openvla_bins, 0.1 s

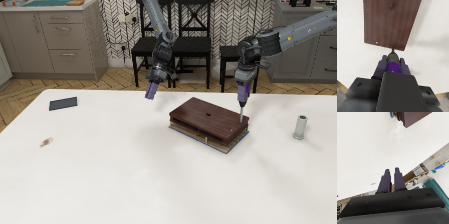R -86 -72 1332, -30 95 -10, 60 11 -79, 14. L 306 -65 1188, 5 84 54, 63 -45 64, 35. Base. Camera 812, -5 -84 -54

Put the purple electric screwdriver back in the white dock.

128 128 128 128 128 128 37 128 125 127 128 128 128 68 128 128 128
